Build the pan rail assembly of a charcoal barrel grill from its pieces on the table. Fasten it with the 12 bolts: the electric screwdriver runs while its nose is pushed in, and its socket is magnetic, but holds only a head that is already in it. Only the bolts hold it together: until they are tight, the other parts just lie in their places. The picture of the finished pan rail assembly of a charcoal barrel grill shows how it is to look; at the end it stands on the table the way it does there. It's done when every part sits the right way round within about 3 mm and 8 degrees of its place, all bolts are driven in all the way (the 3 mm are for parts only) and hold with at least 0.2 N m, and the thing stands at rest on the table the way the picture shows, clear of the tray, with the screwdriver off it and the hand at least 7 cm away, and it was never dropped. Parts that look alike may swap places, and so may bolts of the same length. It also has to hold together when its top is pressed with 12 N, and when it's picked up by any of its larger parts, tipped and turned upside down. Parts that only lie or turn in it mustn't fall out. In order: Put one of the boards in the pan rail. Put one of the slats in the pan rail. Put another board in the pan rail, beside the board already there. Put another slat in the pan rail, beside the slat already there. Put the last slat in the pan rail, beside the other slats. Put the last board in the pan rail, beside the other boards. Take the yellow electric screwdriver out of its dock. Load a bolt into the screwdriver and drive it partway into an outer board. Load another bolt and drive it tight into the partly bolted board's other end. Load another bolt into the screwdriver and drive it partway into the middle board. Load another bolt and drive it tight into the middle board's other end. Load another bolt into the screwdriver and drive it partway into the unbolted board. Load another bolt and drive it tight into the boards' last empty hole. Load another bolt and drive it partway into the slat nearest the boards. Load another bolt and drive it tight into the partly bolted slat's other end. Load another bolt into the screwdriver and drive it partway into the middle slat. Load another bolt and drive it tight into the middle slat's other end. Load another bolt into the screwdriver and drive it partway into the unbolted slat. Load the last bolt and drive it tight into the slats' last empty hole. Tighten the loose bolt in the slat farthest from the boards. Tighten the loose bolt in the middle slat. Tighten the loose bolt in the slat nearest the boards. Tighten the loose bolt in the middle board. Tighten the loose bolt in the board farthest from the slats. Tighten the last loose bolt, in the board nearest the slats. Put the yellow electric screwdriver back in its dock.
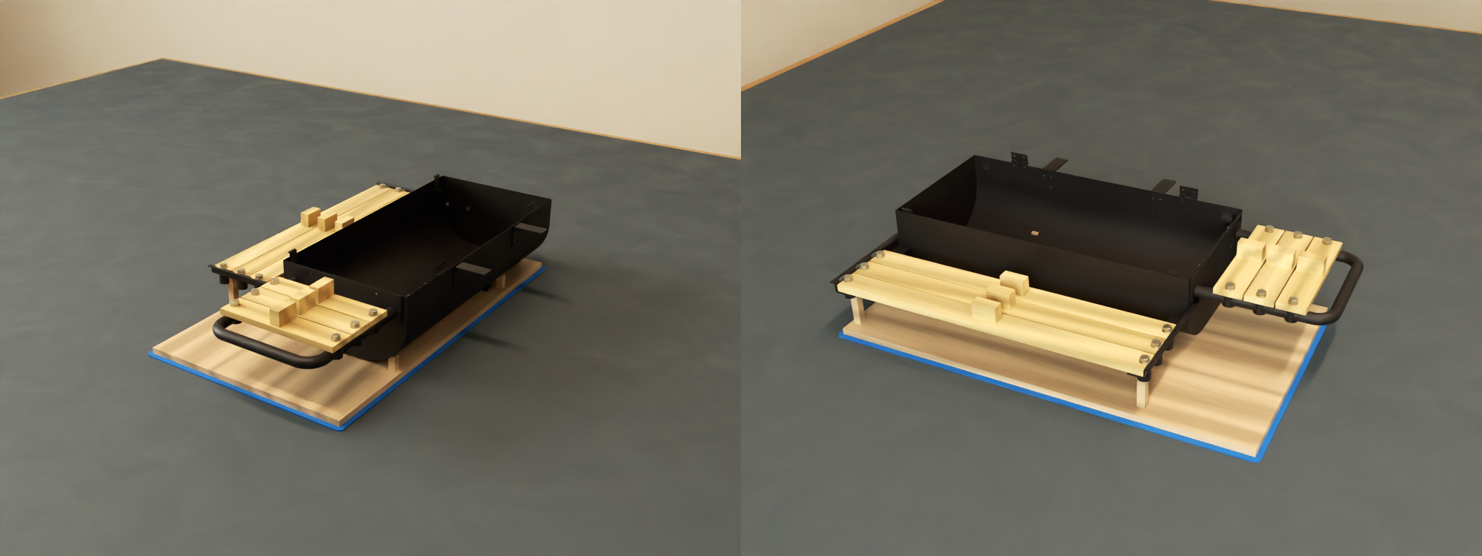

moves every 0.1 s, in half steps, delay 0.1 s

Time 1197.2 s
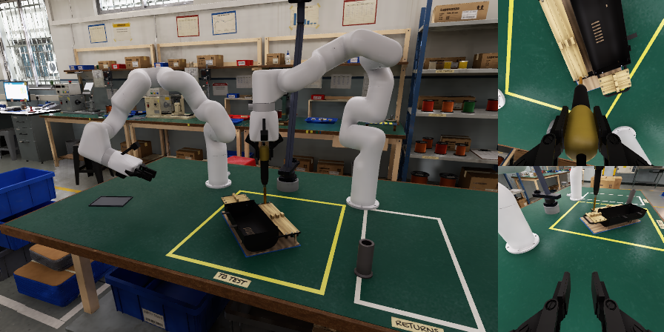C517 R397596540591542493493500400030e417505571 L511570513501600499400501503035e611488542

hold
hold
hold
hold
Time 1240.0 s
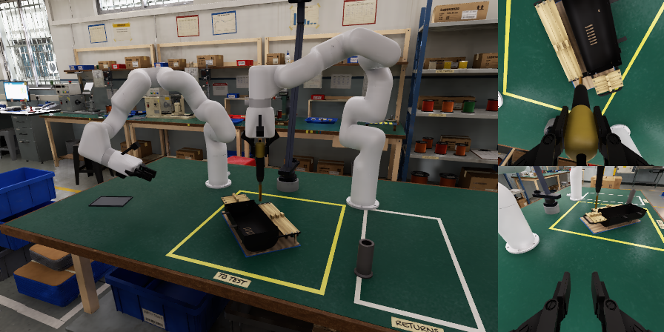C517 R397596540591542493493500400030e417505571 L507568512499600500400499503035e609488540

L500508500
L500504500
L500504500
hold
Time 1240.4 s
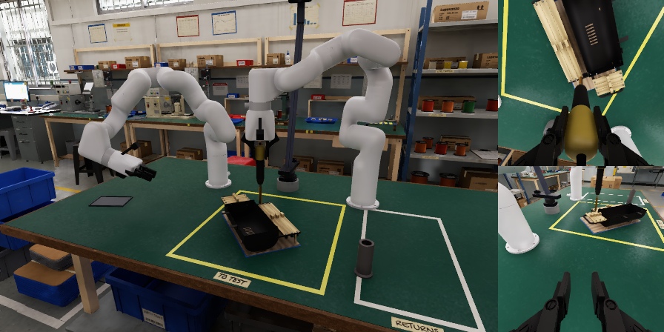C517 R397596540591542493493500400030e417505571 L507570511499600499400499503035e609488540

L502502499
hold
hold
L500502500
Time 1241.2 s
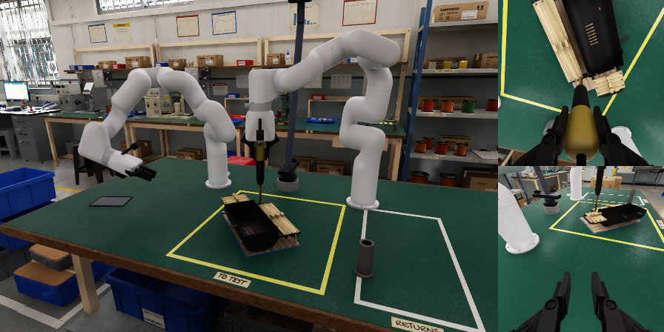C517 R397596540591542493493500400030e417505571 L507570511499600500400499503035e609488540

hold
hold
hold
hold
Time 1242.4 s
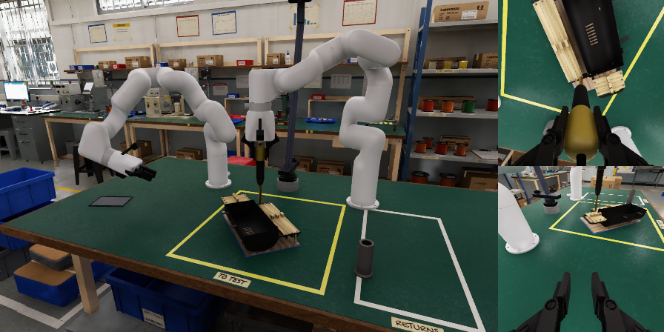C517 R397596540591542493493500400030e417505571 L507570511499600500400499503035e609488540

hold
hold
hold
hold
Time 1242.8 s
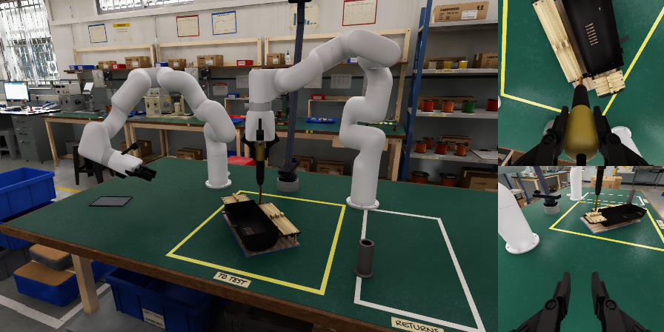C517 R397596540591542493493500400030e417505571 L507570511499600500400499503035e609488540

hold
hold
hold
hold
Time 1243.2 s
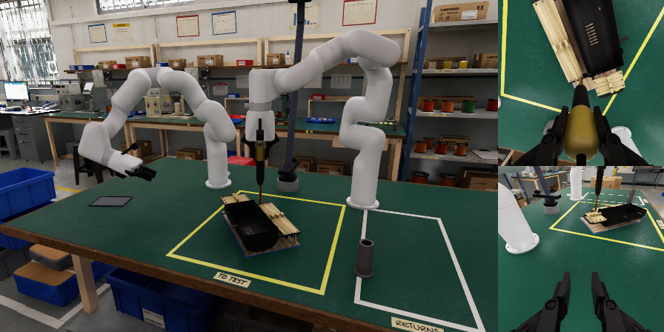C517 R397596540591542493493500400030e417505571 L507570511499600500400499503035e609488540

hold
hold
hold
hold
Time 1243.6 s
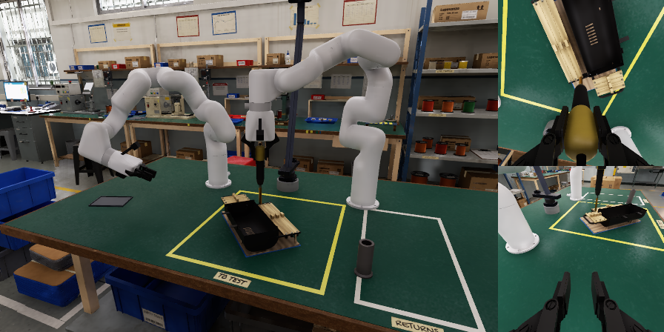C517 R397596540591542493493500400030e417505571 L507570511499600500400499503035e609488540

hold
hold
hold
hold
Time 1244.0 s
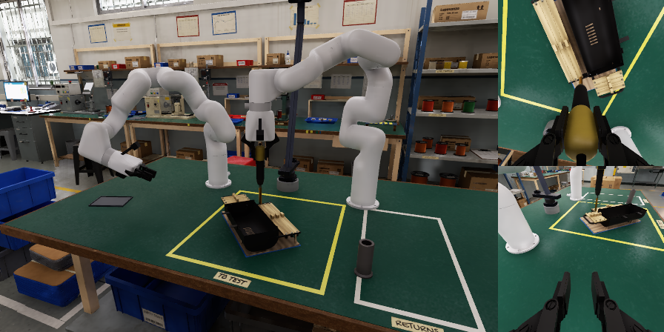C517 R397596540591542493493500400030e417505571 L507570511499600500400499503035e609488540

hold
hold
hold
hold
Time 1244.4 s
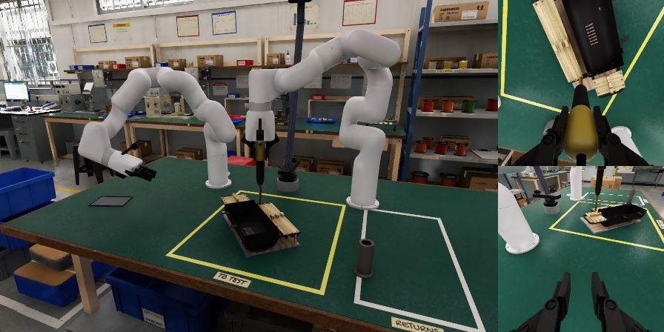C517 R397596540591542493493500400030e417505571 L507570511499600500400499503035e609488540

hold
hold
hold
hold
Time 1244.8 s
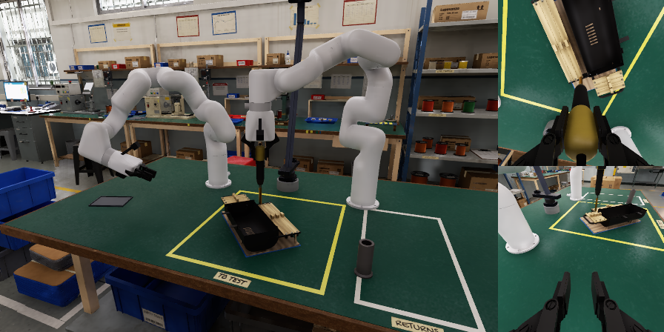C517 R397596540591542493493500400030e417505571 L507570511499600500400499503035e609488540

hold
hold
hold
hold
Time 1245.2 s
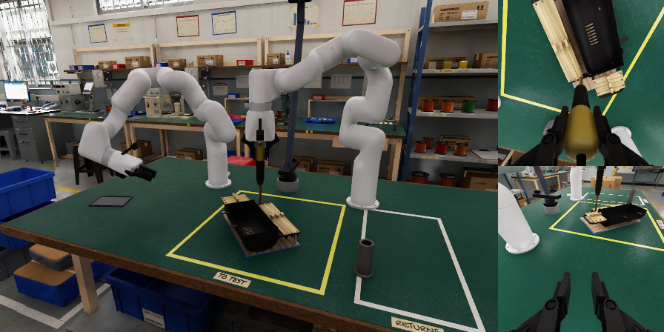C517 R397596540591542493493500400030e417505571 L507570511499600500400499503035e609488540

hold
hold
hold
hold
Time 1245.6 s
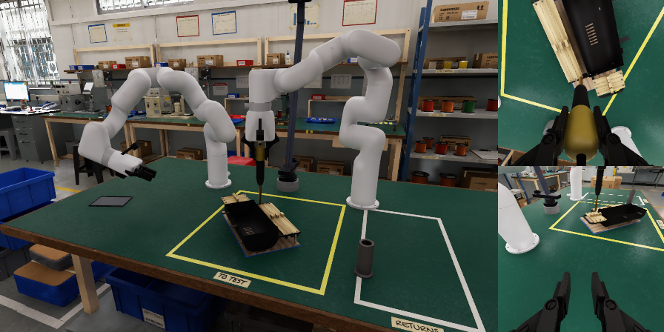C517 R397596540591542493493500400030e417505571 L507570511499600500400499503035e609488540

hold
hold
hold
hold
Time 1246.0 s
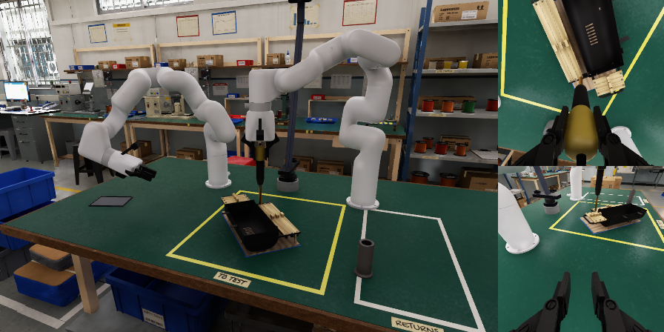C517 R397596540591542493493500400030e417505571 L507570511499600500400499503035e609488540

hold
hold
hold
hold
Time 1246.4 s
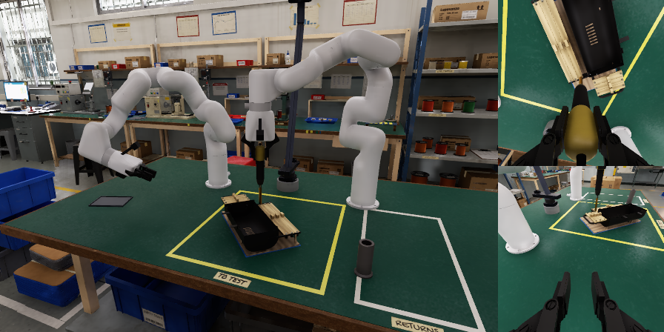C517 R397596540591542493493500400030e417505571 L507570511499600500400499503035e609488540

hold
hold
hold
hold
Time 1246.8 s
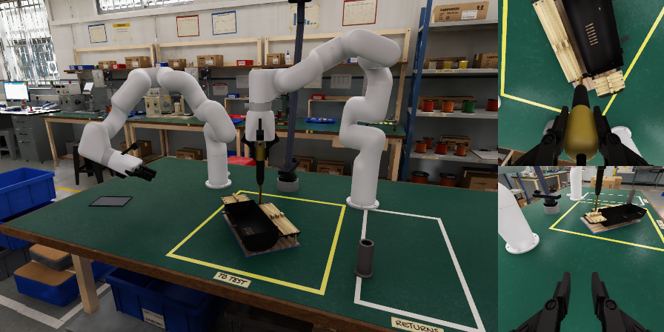C517 R397596540591542493493500400030e417505571 L507570511499600500400499503035e609488540

hold
hold
hold
hold
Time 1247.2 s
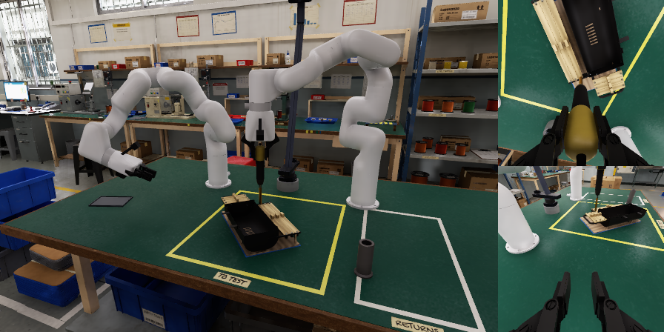C517 R397596540591542493493500400030e417505571 L507570511499600500400499503035e609488540

hold
hold
hold
hold
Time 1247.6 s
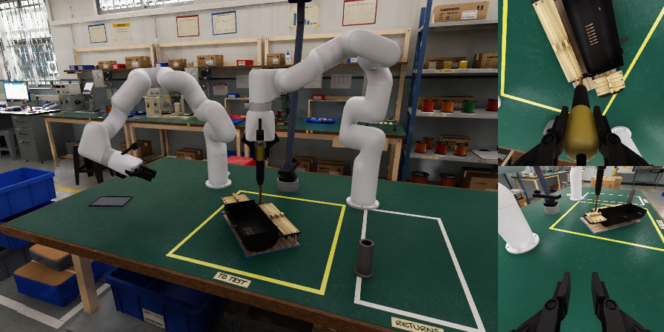C517 R397596540591542493493500400030e417505571 L507570511499600500400499503035e609488540

hold
hold
hold
hold
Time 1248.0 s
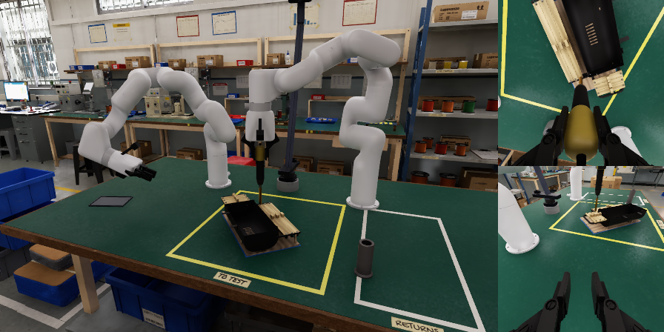C517 R397596540591542493493500400030e417505571 L507570511499600500400499503035e609488540

hold
hold
hold
hold
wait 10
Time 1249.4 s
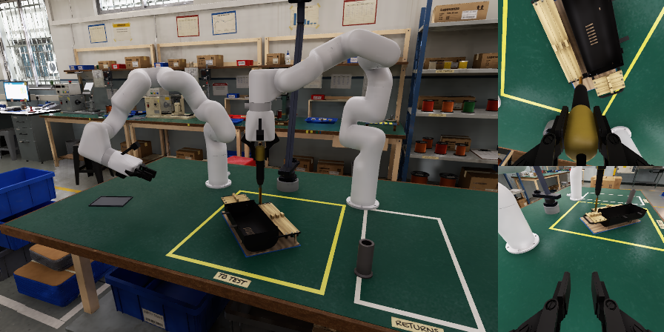C517 R397596540591542493493500400030e417505571 L507570511499600500400499503035e609488540

hold
hold
hold
hold
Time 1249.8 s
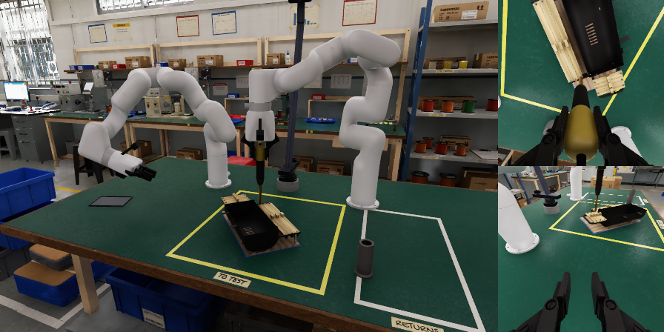C517 R397596540591542493493500400030e417505571 L507570511499600500400499503035e609488540

hold
hold
hold
hold
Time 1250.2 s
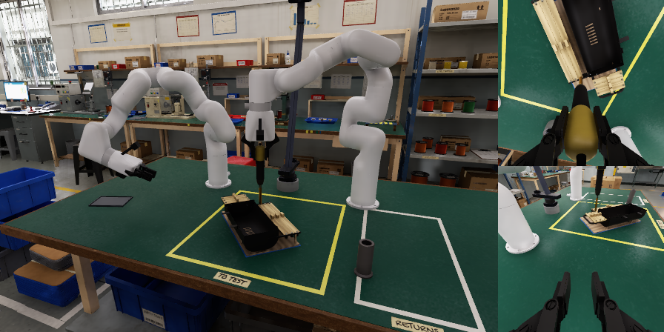C517 R397596540591542493493500400030e417505571 L507570511499600500400499503035e609488540

hold
hold
hold
hold
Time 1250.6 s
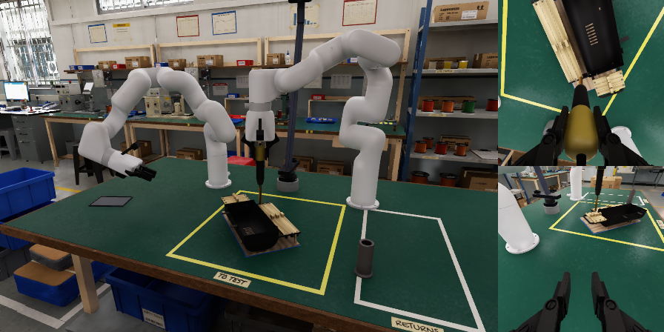C517 R397596540591542493493500400030e417505571 L507570511499600500400499503035e609488540

hold
hold
hold
hold
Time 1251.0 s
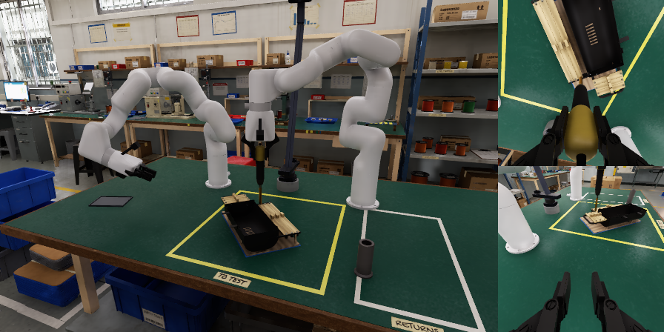C517 R397596540591542493493500400030e417505571 L507570511499600500400499503035e609488540

hold
hold
hold
hold
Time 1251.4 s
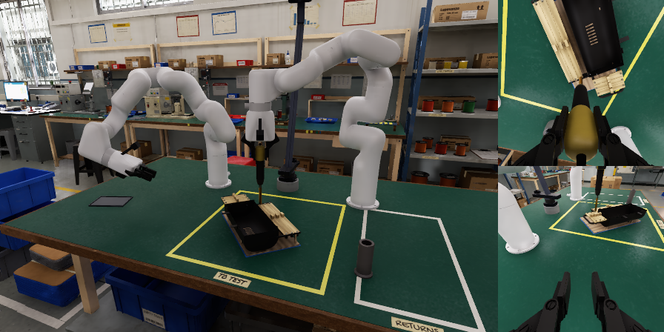C517 R397596540591542493493500400030e417505571 L507570511499600500400499503035e609488540

hold
hold
hold
hold
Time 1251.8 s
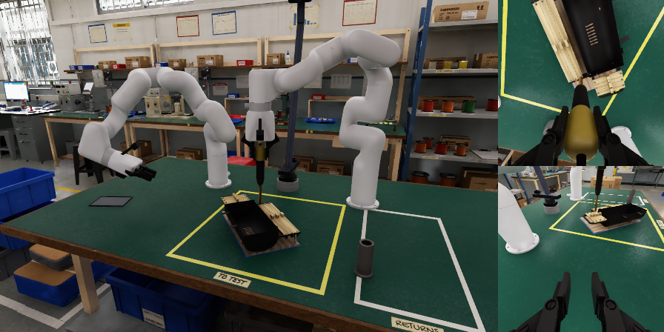C517 R397596540591542493493500400030e417505571 L507570511499600500400499503035e609488540

hold
hold
hold
hold
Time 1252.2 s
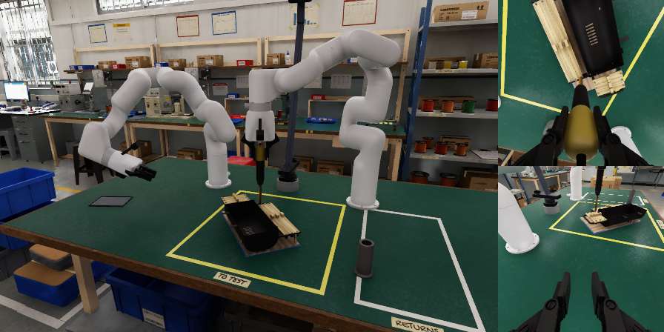C517 R397596540591542493493500400030e417505571 L507570511499600499400499503035e609488540

hold
hold
hold
hold
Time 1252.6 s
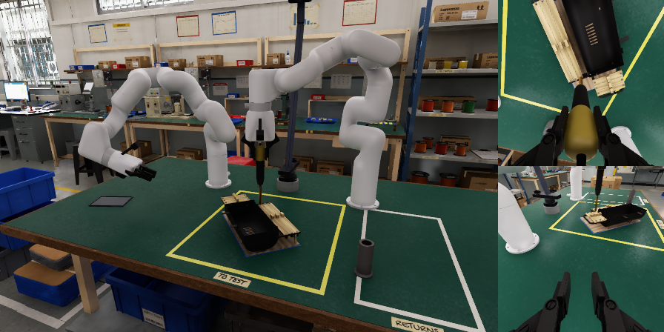C517 R397596540591542493493500400030e417505571 L507570511499600500400499503035e609488540

hold
hold
hold
hold
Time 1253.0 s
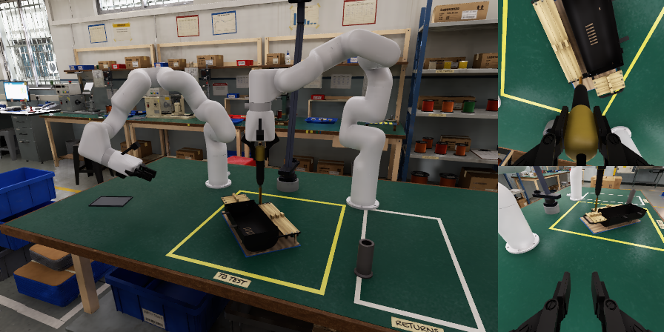C517 R397596540591542493493500400030e417505571 L507570511499600500400499503035e609488540

hold
hold
hold
hold
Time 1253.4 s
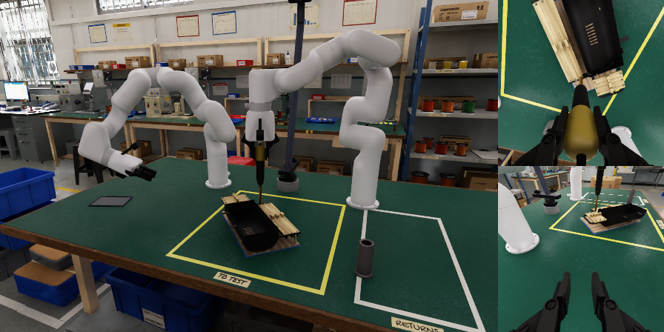C517 R397596540591542493493500400030e417505571 L507570511499600499400499503035e609488540

hold
hold
hold
hold
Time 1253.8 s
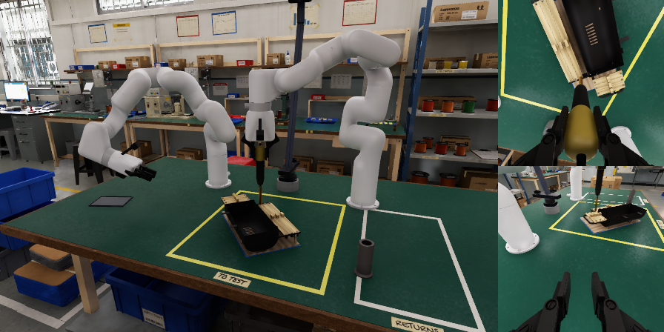C517 R397596540591542493493500400030e417505571 L507570511499600499400499503035e609488540

hold
hold
hold
hold
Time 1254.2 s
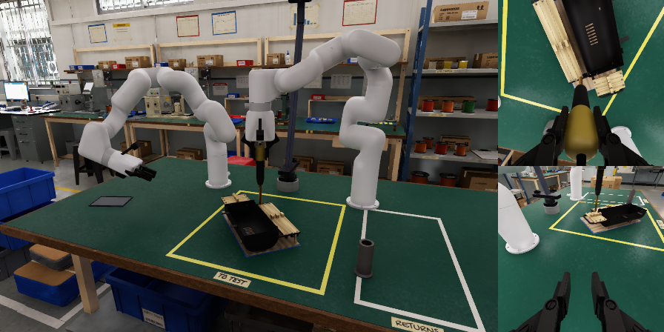C517 R397596540591542493493500400030e417505571 L507570511499600499400499503035e609488540

hold
hold
hold
hold
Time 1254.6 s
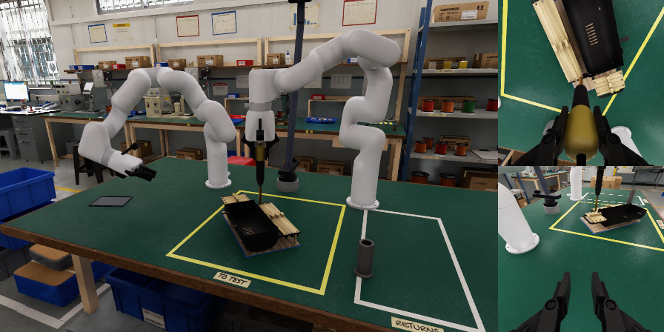C517 R397596540591542493493500400030e417505571 L507570511499600499400499503035e609488540

hold
hold
hold
hold
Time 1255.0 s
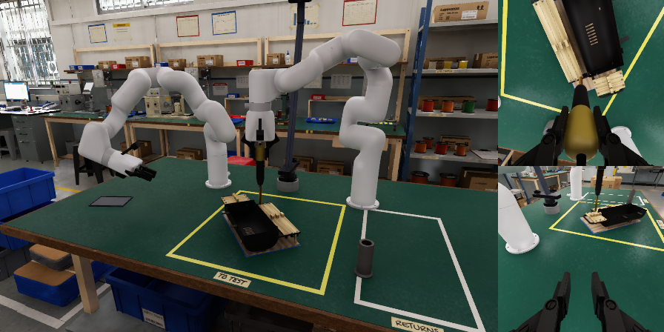C517 R397596540591542493493500400030e417505571 L507570511499600499400499503035e609488540

hold
hold
hold
hold
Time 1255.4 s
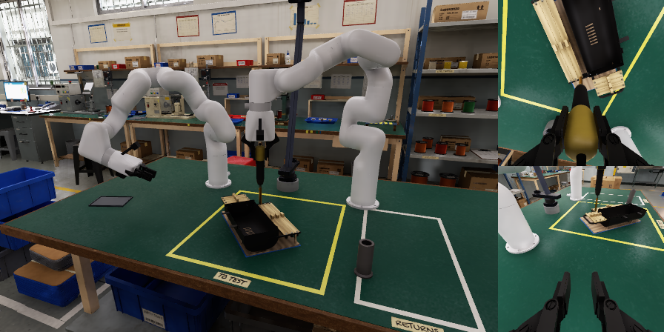C517 R397596540591542493493500400030e417505571 L507570511499600499400499503035e609488540

hold
hold
hold
hold
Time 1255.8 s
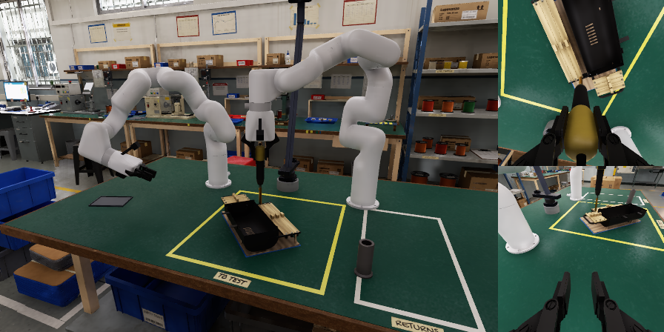C517 R397596540591542493493500400030e417505571 L507570511499600499400499503035e609488540

hold
hold
hold
hold
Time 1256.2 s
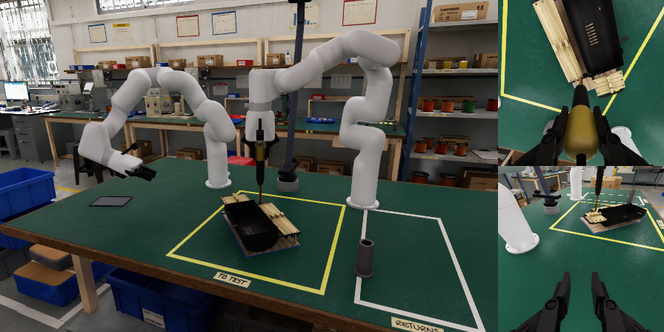C517 R397596540591542493493500400030e417505571 L507570511499600500400499503035e609488540

hold
hold
hold
hold
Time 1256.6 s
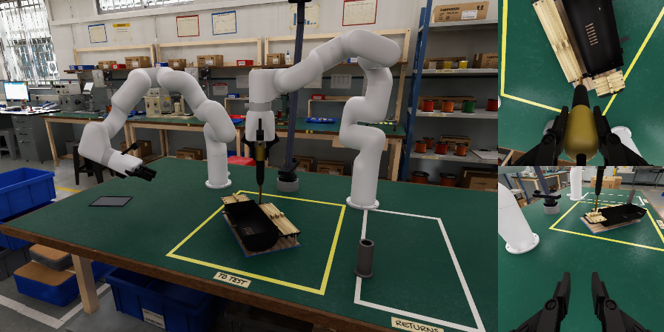C517 R397596540591542493493500400030e417505571 L507570511499600499400499503035e609488540

hold
hold
hold
hold
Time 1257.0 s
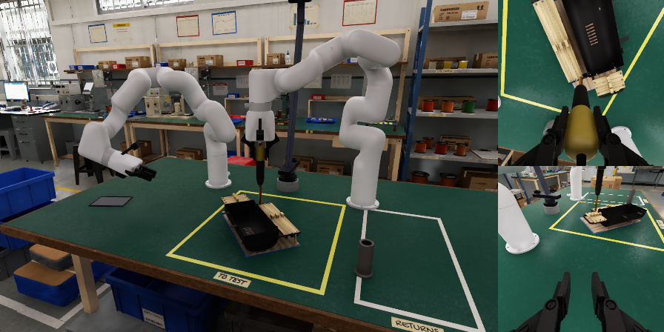C517 R397596540591542493493500400030e417505571 L507570511499600499400499503035e609488540

hold
hold
hold
hold
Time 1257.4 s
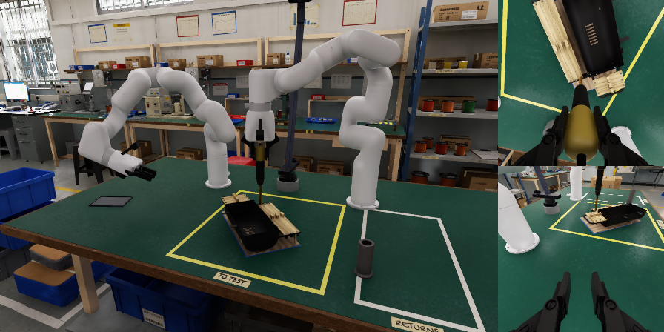C517 R397596540591542493493500400030e417505571 L507570511499600500400499503035e609488540

hold
hold
hold
hold
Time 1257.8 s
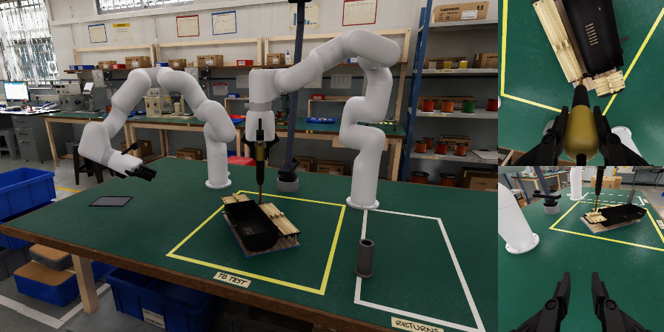C517 R397596540591542493493500400030e417505571 L507570511499600500400499503035e609488540

hold
hold
hold
hold
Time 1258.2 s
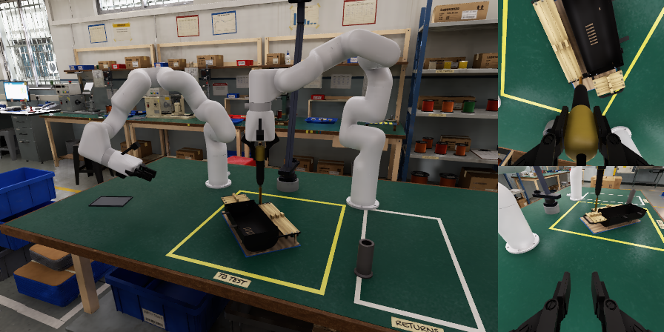C517 R397596540591542493493500400030e417505571 L507570511499600500400499503035e609488540

hold
hold
hold
hold
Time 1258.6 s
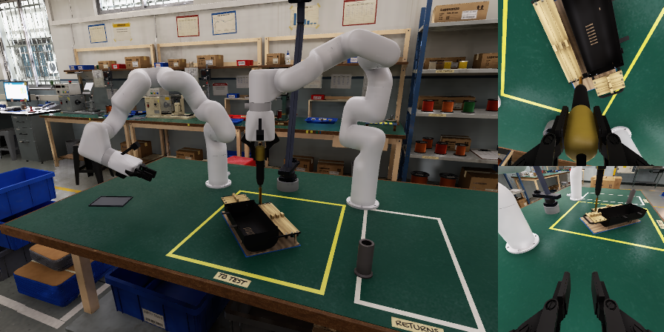C517 R397596540591542493493500400030e417505571 L507570511499600499400499503035e609488540

hold
hold
hold
hold
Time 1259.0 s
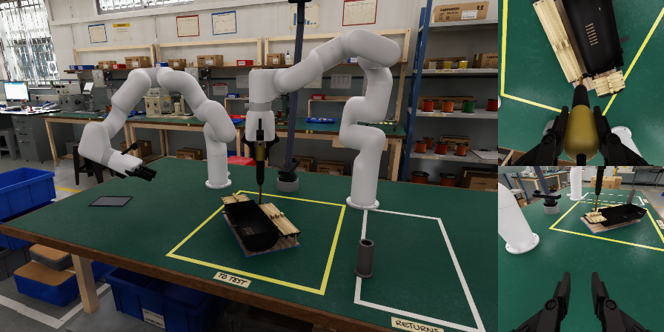C517 R397596540591542493493500400030e417505571 L507570511499600499400499503035e609488540

hold
hold
L500498500
L500494500
